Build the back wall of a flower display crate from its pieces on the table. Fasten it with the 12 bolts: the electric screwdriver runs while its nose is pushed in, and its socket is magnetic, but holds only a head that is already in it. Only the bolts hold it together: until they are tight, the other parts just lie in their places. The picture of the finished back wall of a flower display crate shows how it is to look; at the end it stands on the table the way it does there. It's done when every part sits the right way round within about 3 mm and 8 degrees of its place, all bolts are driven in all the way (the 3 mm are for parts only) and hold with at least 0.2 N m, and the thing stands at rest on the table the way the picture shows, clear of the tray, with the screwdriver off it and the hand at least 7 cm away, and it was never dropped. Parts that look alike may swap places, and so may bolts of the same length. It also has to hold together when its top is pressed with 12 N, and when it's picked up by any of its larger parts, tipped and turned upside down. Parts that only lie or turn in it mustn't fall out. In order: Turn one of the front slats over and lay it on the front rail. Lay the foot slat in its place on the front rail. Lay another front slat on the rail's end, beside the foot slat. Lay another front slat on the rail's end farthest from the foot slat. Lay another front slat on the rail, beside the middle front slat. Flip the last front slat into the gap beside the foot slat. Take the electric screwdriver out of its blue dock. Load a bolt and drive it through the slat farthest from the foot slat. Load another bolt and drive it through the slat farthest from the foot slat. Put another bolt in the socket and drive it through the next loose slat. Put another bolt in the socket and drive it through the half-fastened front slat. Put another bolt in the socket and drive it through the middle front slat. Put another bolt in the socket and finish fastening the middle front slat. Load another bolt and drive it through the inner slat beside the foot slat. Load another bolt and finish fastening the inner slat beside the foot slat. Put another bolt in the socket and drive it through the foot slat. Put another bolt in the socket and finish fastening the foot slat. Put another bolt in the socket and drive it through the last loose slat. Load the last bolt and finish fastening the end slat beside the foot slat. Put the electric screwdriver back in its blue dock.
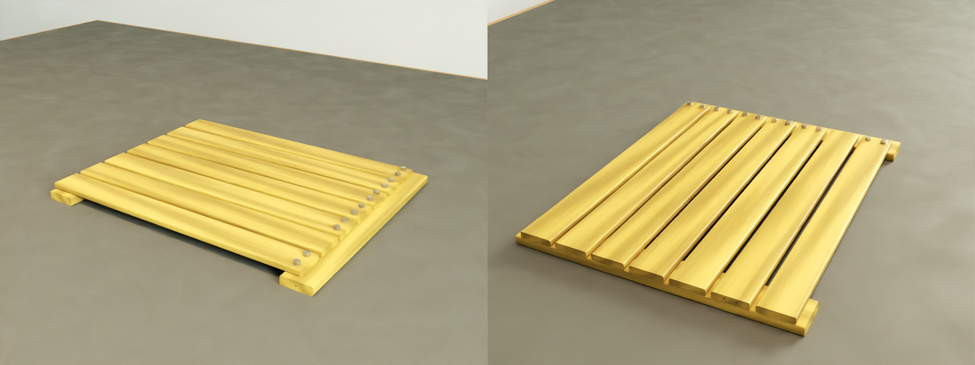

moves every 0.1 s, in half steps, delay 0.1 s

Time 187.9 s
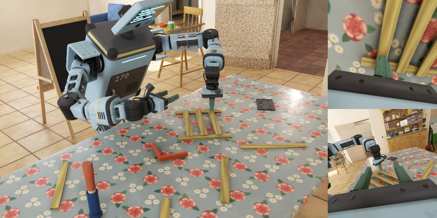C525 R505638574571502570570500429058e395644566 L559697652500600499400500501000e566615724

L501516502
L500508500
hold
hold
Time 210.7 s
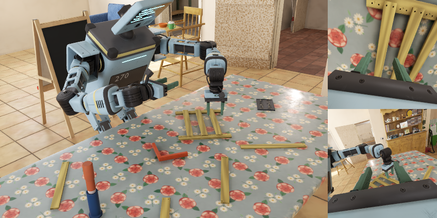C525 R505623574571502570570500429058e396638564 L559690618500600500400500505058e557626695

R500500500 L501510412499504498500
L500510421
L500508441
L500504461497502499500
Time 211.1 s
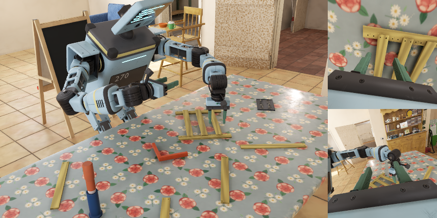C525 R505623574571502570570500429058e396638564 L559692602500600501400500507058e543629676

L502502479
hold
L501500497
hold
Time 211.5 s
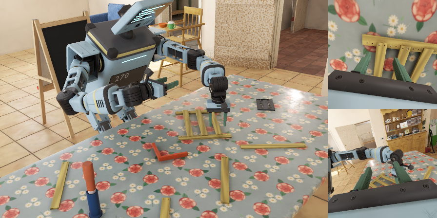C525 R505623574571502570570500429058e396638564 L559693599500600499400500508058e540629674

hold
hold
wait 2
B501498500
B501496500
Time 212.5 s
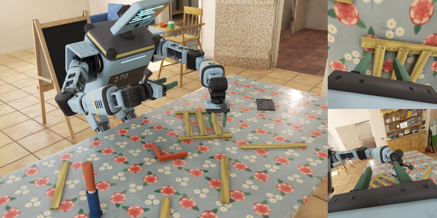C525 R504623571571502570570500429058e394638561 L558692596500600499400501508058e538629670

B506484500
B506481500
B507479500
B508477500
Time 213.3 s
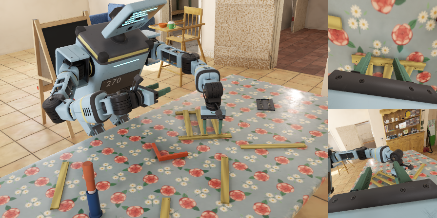C525 R495623553571502570570500429058e385638542 L549692579500600499400501508058e529629651

B511468500
B511467500
B512465500
B512464500
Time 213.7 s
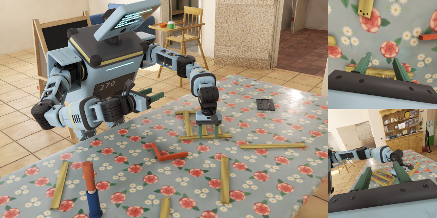C525 R488623540571502570570500429058e378638528 L542692565500600499400501508058e522629638

B513463500
B513462500
B513461500
B513461500
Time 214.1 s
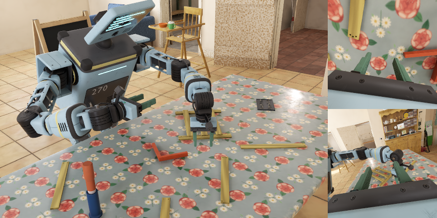C525 R480623524571502570570500429058e370638513 L534692550500600499400501508058e514629622

B513460500
B513460500
B513460500
B514460500
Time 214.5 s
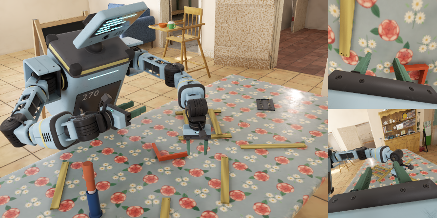C525 R472623508571502570570500429058e362638496 L526692533501600499400501508058e505629606

B514460500
B513461500
B513461500
B513462500
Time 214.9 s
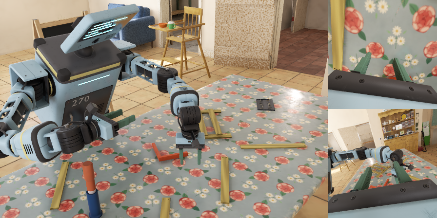C525 R464623491571502570570500429058e354638480 L518693517500600499400501508058e497629589

B513463499
B512464499
B512465500
B511466501
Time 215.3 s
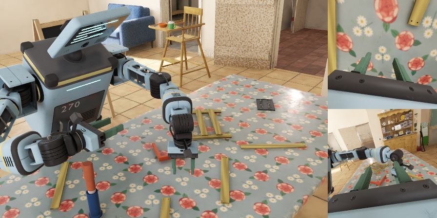C525 R456623476571502570570500429058e346638465 L510692501500600499400501508058e490629574

B511467500
B510469500
B510471500
B509472500
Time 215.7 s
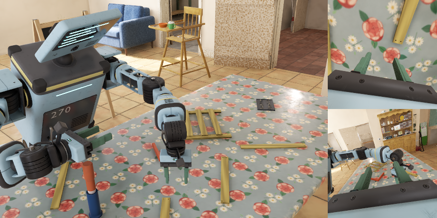C525 R450623464571502570570500429058e341638455 L504692490501600499400501508058e485629564

B509474500
B508476500
B507479500
B506481500
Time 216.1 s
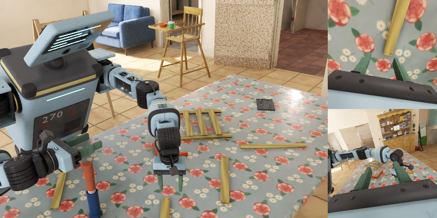C525 R444623452571502570570500429058e334638442 L498692478501600499400501508058e478629551

B506483500
B505485500
B504488500
B503490500
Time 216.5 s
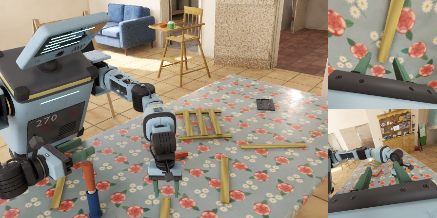C525 R440623446571502570570500429058e331638436 L495692471501600499400501508058e475629545

B503493500
B502495500
hold
hold
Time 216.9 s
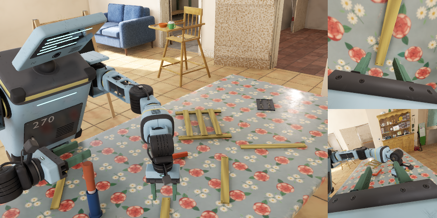C525 R439623443571502570570500429058e330638434 L493693468500600499400501508058e474629543

hold
hold
hold
hold
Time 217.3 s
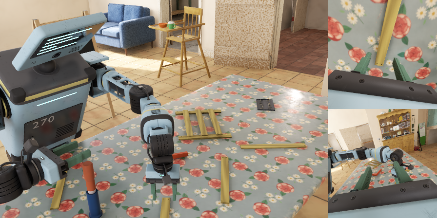C525 R439623443571502570570500429058e330638434 L493692469500600499400501508058e474629543

hold
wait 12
L501506502
L500514504
L501520506
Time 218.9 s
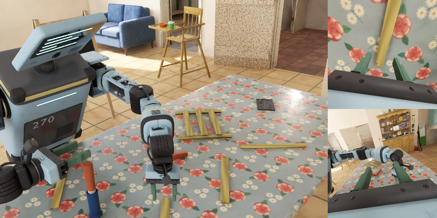C525 R439623443571502570570500429058e330638434 L493694469500600499400501508058e474630543

L501524506
L502528504
L500528500
L499526498
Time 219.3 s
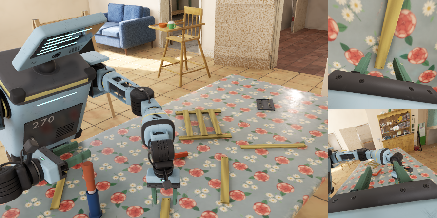C525 R439623443571502570570500429058e330638434 L494699470500600499400501508058e474633544

L500524500
L500518500
L500510500
L500504500
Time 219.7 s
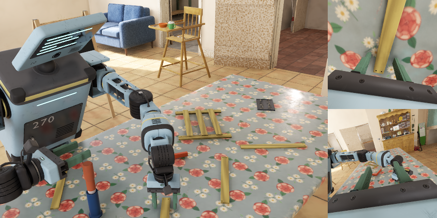C525 R439623443571502570570500429058e330638434 L493703470500600499400501508058e473635543

hold
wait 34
L500500500500500500460
L500500500500500500460
L500500500500500500460
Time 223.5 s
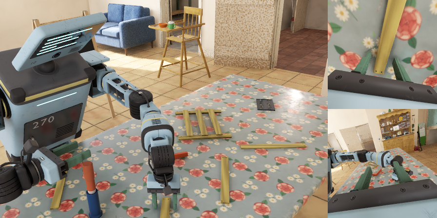C525 R439623443571502570570500429058e330638434 L493703470500600499400501508042e473635543

L500500500500500500465
hold
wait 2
L500492500
L501484502
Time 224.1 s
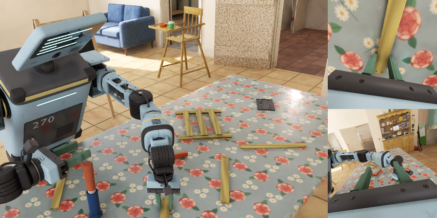C525 R439623443571502570570500429058e330638434 L493703470500600499400501508030e473635543

L502472505500496500500
L507466512500492500500
L514466527500482500500
L524476544500470500500
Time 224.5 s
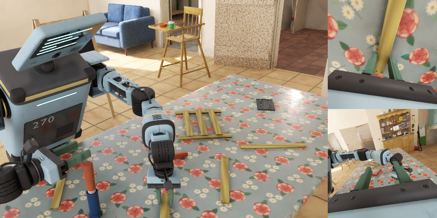C525 R439623443571502570570500429058e330638434 L494697472501600499400501503030e478631548

L536486561498460501500
L540494572499452503500
L542496575501448502500
L541498574501448502500
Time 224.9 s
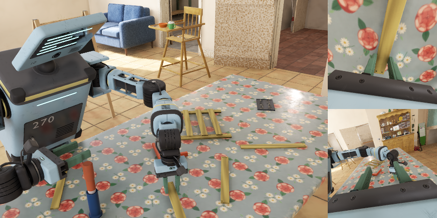C525 R439623443571502570570500429058e330638434 L502694485501600499404500471030e490629563

L542498575500448500500
L543496577500448500500
L545496577500448500500
L545498577501448502500
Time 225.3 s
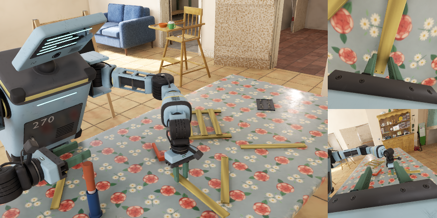C525 R439623443571502570570500429058e330638434 L512694502501600499423500436030e497628579

L542498575501448502500
L542498575500448500500
L542496575500448500500e511490565
L542496575500448500500
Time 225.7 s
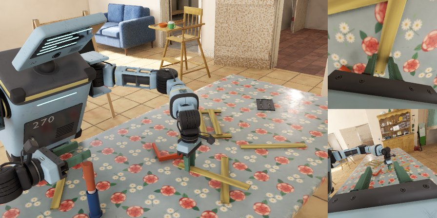C525 R439623443571502570570500429058e330638434 L522693518501600499454500411030e500627594

L542496575500448500500
L542498575501448502500
L542498575501448502500
L543498577500448500500
